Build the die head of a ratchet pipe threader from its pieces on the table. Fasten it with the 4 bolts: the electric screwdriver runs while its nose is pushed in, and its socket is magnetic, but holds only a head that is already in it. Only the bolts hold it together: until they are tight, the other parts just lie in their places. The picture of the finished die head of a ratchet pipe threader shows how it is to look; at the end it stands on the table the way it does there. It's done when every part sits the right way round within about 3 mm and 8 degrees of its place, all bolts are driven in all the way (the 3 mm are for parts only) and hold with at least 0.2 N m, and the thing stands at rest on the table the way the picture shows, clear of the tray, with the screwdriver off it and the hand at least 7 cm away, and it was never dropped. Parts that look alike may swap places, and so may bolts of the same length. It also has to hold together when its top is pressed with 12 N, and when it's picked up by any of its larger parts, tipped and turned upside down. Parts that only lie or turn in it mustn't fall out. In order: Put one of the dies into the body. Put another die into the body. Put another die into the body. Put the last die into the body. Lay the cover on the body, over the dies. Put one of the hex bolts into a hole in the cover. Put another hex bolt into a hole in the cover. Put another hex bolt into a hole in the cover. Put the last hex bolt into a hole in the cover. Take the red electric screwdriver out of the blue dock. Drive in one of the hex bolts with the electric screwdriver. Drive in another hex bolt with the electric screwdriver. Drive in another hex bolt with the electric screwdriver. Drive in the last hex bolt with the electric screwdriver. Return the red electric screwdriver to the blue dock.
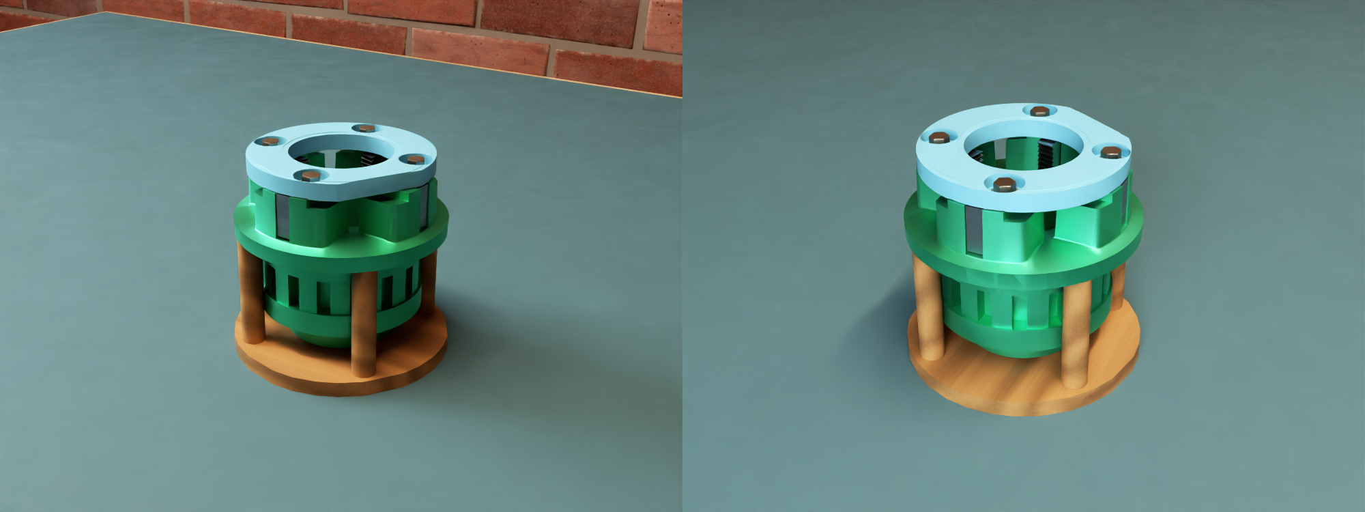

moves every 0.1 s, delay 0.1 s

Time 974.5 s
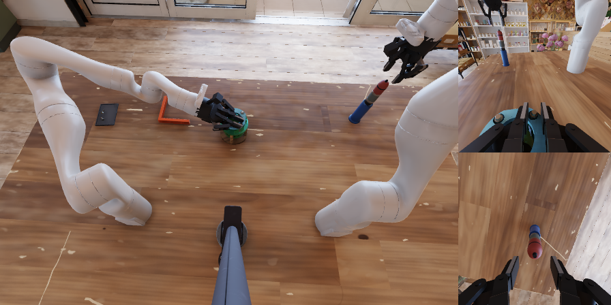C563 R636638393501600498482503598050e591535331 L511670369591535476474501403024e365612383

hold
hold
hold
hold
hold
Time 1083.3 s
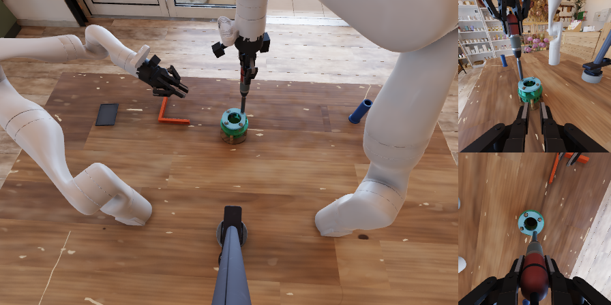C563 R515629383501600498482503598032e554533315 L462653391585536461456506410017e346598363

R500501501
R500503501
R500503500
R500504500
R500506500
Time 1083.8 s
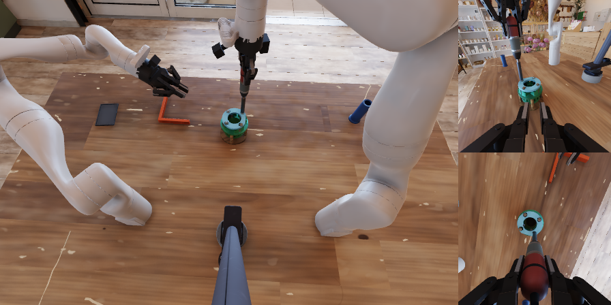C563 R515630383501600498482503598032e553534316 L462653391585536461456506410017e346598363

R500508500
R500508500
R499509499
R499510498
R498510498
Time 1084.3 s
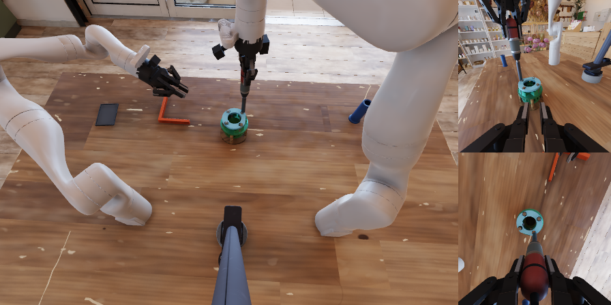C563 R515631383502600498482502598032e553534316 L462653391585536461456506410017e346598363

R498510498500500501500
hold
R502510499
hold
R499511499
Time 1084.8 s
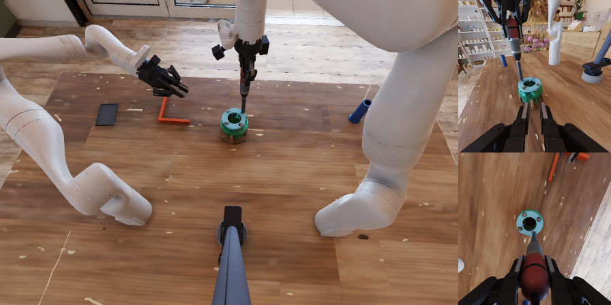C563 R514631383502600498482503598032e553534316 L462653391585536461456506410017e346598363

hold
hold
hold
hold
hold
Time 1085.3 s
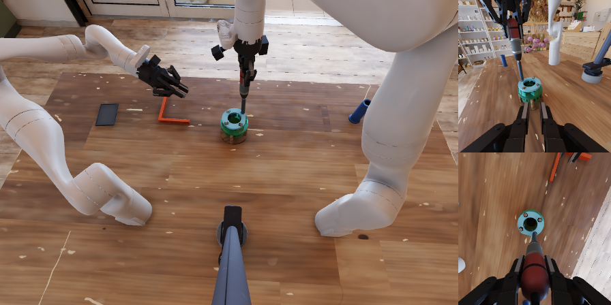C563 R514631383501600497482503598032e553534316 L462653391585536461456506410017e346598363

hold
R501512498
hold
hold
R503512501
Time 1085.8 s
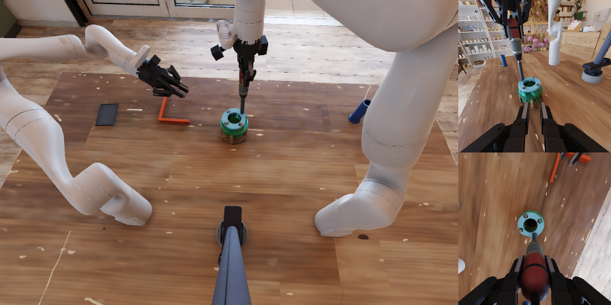C563 R513631383500600497482503598032e553534316 L462653391585536461456506410017e346598363

hold
hold
R499512499
hold
hold
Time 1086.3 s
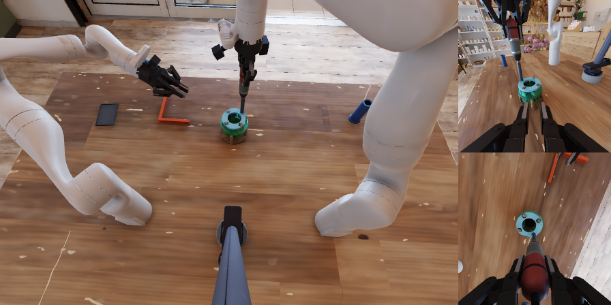C563 R514631383500600499482501598032e554533316 L462653391585536461456506410017e346598363

R499513498
hold
hold
hold
R499513497
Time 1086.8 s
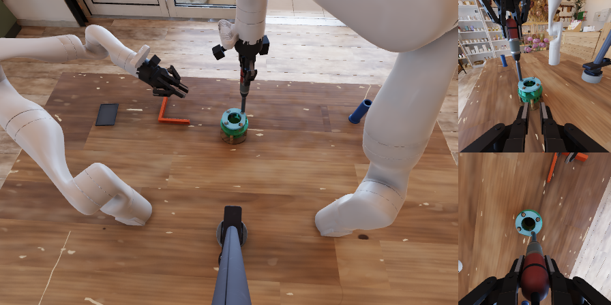C563 R515631383502600499482502598032e553533316 L462653391585536461456506410017e346598363

hold
hold
hold
hold
hold
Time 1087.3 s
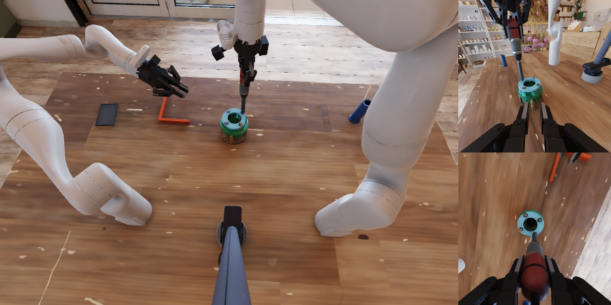C563 R514631383501600497482503598032e553534316 L462653391585536461456506410017e346598363

R504513500
hold
hold
hold
R502514499
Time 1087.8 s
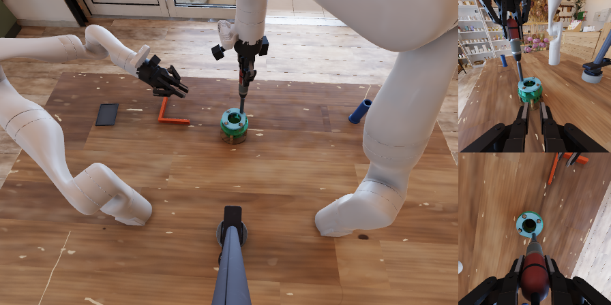C563 R514632384500600499482501598032e554534316 L462653391585536461456506410017e346598363

hold
hold
R504513501
hold
R499513497
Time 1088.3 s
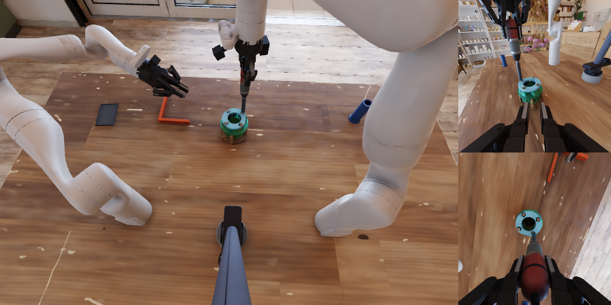C563 R515632383502600498482502598032e553534316 L462653391585536461456506410017e346598363

hold
hold
hold
hold
hold
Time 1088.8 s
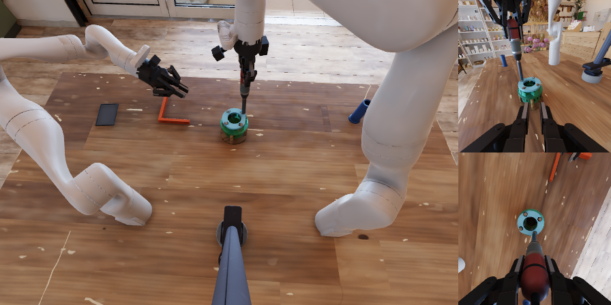C563 R514632383502600497482504598032e553534316 L462653391585536461456506410017e346598363

hold
hold
hold
hold
hold
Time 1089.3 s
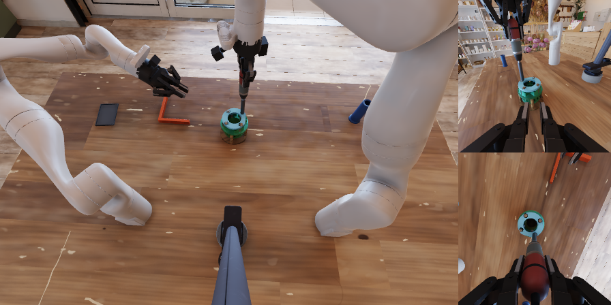C563 R513632383500600497481503598032e553534316 L462653391585536461456506410017e346598363

hold
hold
hold
hold
hold
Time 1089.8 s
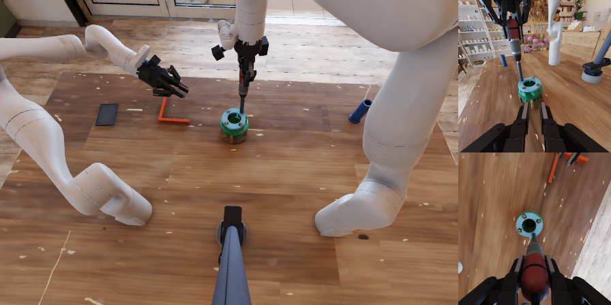C563 R514632384500600499482501598032e554533316 L462653391585536461456506410017e346598363

hold
hold
hold
hold
hold
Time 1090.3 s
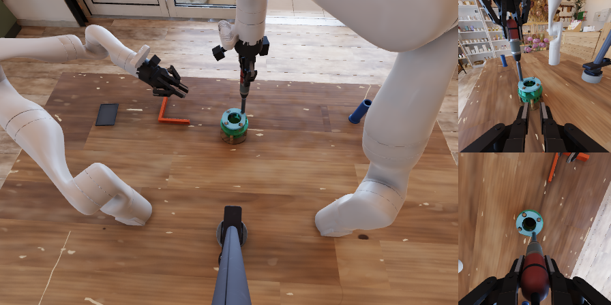C563 R514632383501600498482502598032e553534316 L462653391585536461456506410017e346598363

hold
hold
hold
hold
hold
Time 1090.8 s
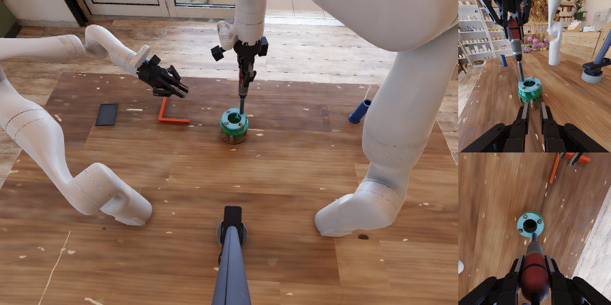C563 R514632383500600498482502598032e553534316 L462653391585536461456506410017e346598363

hold
hold
hold
hold
hold
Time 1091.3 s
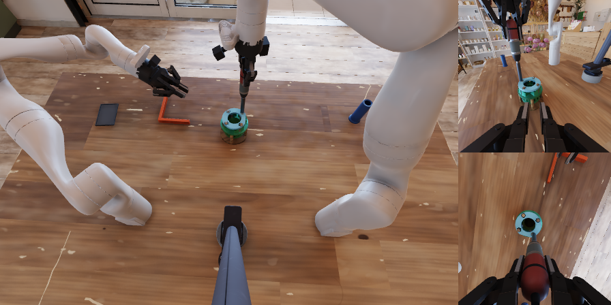C563 R515632384501600499482501598032e554533315 L462653391585536461456506410017e346598363

hold
hold
hold
hold
hold
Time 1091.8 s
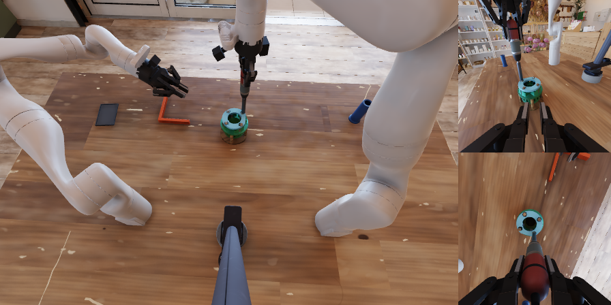C563 R514632383502600497482503598032e553534316 L462653391585536461456506410017e346598363

hold
hold
hold
hold
hold
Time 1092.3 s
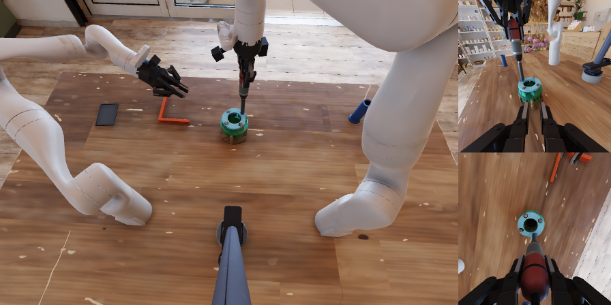C563 R513632383500600497481503598032e553534316 L462653391585536461456506410017e346598363

hold
hold
hold
hold
hold
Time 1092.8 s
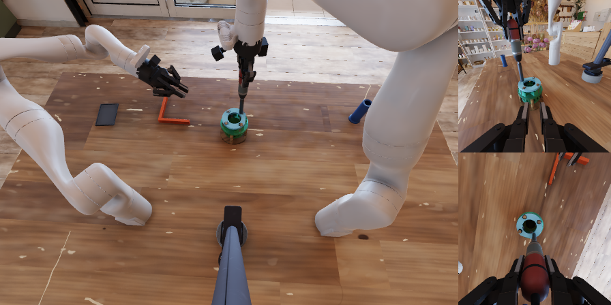C563 R514632383499600499482501598032e553534316 L462653391585536461456506410017e346598363

hold
hold
hold
hold
hold
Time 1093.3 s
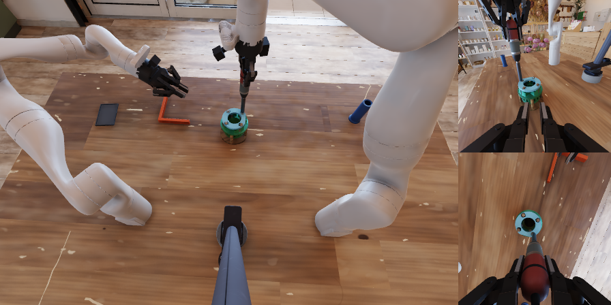C563 R515632384501600499482501598032e554533316 L462653391585536461456506410017e346598363

hold
hold
hold
hold
hold
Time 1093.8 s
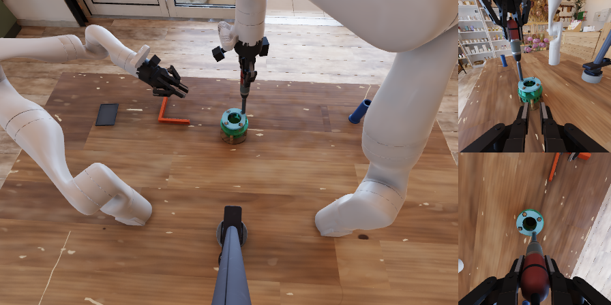C563 R514632383502600497482503598032e553534316 L462653391585536461456506410017e346598363

hold
hold
hold
hold
hold
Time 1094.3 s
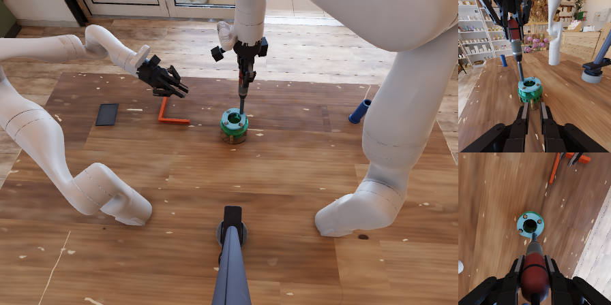C563 R514632383500600498482502598032e553534316 L462653391585536461456506410017e346598363

hold
hold
hold
hold
hold
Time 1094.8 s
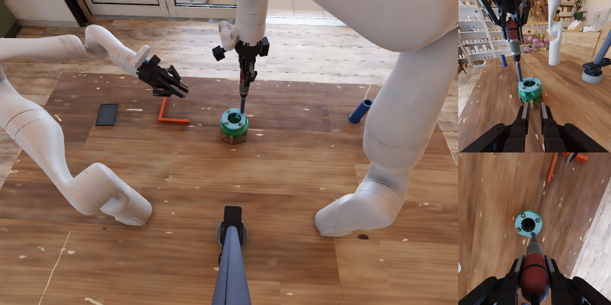C563 R515632384501600499482501598032e554533316 L462653391585536461456506410017e346598363

hold
hold
hold
hold
hold
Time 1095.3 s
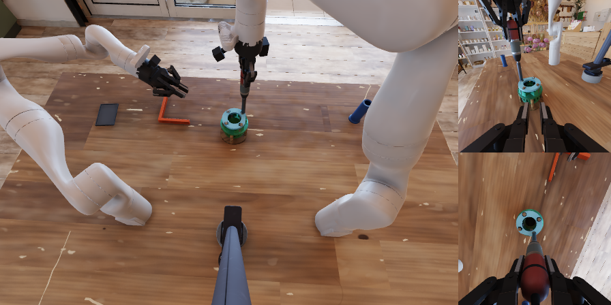C563 R514632383502600498482503598032e553534316 L462653391585536461456506410017e346598363

hold
hold
hold
hold
hold
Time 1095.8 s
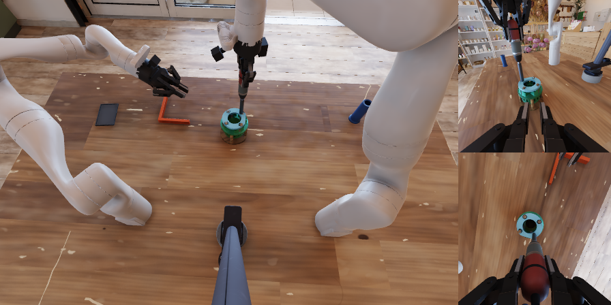C563 R514632383500600499482501598032e553534316 L462653391585536461456506410017e346598363

hold
hold
hold
hold
hold
